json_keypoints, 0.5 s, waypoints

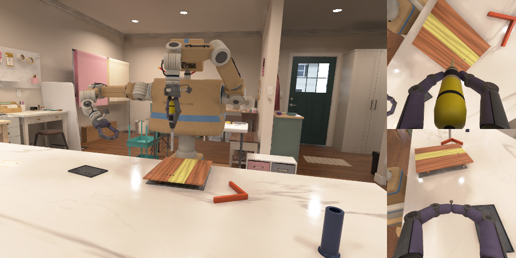R 319 -289 131, 21 75 -62, 96 -28 -1, 0, tips 0 -7 129, 0 6 130. L 398 43 260, -4 1 -100, 71 71 -2, 25, tips 0 21 145, 0 -20 146. Base. Camera 1320 360 378, -96 -24 -16, -24 97 4
{"right": {"points": [293.5, -379.1, 205.8, 309.3, -285.8, 131.4, 328.5, -291.4, 131.1], "thumb": [0.0, -7.2, 129.2], "index": [0.0, 6.1, 129.6]}, "left": {"points": [402.9, 41.7, 379.9, 414.1, 58.5, 259.6, 382.6, 27.0, 260.5], "thumb": [0.0, 21.3, 145.3], "index": [0.0, -19.9, 146.1]}, "base": [0.0, 0.0, 0.000]}

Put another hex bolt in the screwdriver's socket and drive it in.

{"right": {"points": [340.6, -213.2, 131.6, 359.1, -99.4, 96.7, 378.4, -104.4, 96.6], "thumb": [0.0, -5.7, 128.7], "index": [0.0, 1.3, 126.6]}, "left": {"points": [403.1, 41.7, 380.6, 409.0, 53.2, 260.4, 388.0, 32.2, 261.0], "thumb": [0.0, -1.3, 135.5], "index": [0.0, 13.4, 129.8]}}
